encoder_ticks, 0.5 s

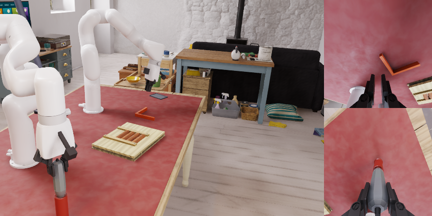R joints -9 -1 -30 121 0 61 -8, 414 -618 212, 1 1 -100, -52 -85 -2, 33. L joints -29 -6 3 136 6 65 16, 379 468 149, -18 -18 -97, 72 -69 0, 13. Camera 899 -1329 713, -22 91 -35, 97 25 4
1947,2031,1702,3426,2047,2738,1962,33,1715,1976,2080,3594,2113,2782,2235,13

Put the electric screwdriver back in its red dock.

1947,2033,1702,3431,2048,2733,1961,56,1715,1975,2080,3594,2113,2782,2235,13
